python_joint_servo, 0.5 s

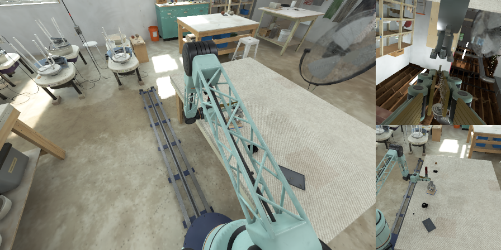R joints -28 71 99 -86 103 -13, 817 43 205, 35 -91 22, 93 35 -4, 8. Torso joints 155. Base. Head 12 50. Camera 55 226 820, 63 13 -77, 21 -98 0
arm.servo_j([-0.485, 1.245, 1.726, -1.495, 1.804, -0.218])
arm.gripper.move(0.008)
torso.move(0.155)
base.move(0.000, 0.000, 0.000)
head.move(0.210, 0.874)

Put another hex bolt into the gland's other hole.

arm.servo_j([-0.485, 1.258, 1.720, -1.497, 1.803, -0.203])
arm.gripper.move(0.006)
